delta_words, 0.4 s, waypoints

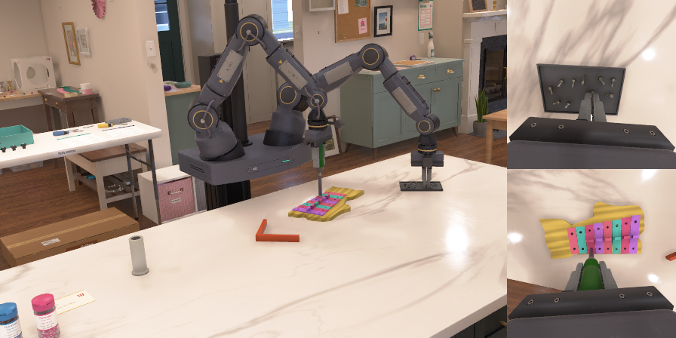R 192 528 1834, 0 100 0, -58 0 -82, 29. L 589 659 1915, -1 100 0, 97 1 -24, 3. Base. Camera 1434, -2 28 96, 100 7 0

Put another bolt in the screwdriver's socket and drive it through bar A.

R right 6 up 19 near 1 tipaway 0 close 29 L left 6 up 22 near 1 ccw 4 close 2 B500500500
